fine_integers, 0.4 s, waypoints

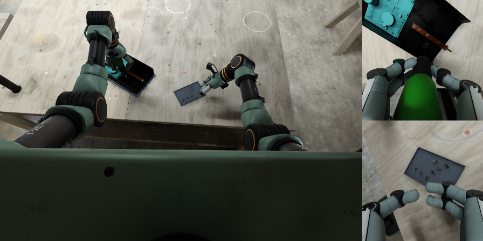R 555 -91 95, 6 56 -83, 84 -48 -26, 9, tips 0 -14 129, 12 12 131, -12 13 131. L 617 273 172, 1 2 -100, -4 -100 -2, 20, tips 0 19 144, 12 -17 146, -12 -19 146. Base. Camera 111 1 830, 36 0 -93, 1 -100 0
55526,-9077,9540,-23025,-12269,-4519,903,0,-1363,12937,1151,1238,13103,-1151,1262,13067,61744,27272,17208,-31217,669,-134,2008,0,1938,14431,1152,-1705,14584,-1152,-1853,14581,0,0,0

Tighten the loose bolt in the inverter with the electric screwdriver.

55496,-9094,9562,-23022,-12270,-4524,876,0,-1383,12944,1152,1222,13101,-1151,1274,13060,61680,27267,16311,-31217,805,-118,528,0,-1189,12739,1152,645,13524,-1152,746,13385,-1,7,-3
